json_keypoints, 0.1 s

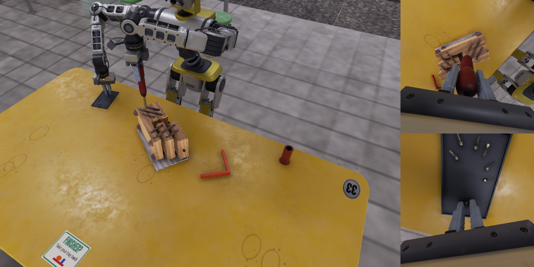R 291 -385 15, 0 0 -100, 57 -82 0, 12. L 453 26 369, 1 -1 -100, -94 -34 -1, 34. Base. Camera 1148 668 1008, -60 -32 -73, -47 88 0
{"right": {"points": [291.0, -385.2, 135.3, 282.3, -372.4, 15.3, 300.2, -398.3, 15.3]}, "left": {"points": [452.1, 27.7, 489.5, 427.7, 17.0, 369.3, 478.9, 35.6, 369.6]}, "base": [0.0, 0.0, 0.000]}

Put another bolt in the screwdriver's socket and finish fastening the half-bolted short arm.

{"right": {"points": [287.6, -387.1, 135.3, 278.8, -374.3, 15.3, 296.7, -400.2, 15.3]}, "left": {"points": [422.2, -6.7, 497.5, 413.4, -11.6, 377.5, 432.5, -4.6, 377.5]}, "base": [0.1, 0.0, 0.000]}
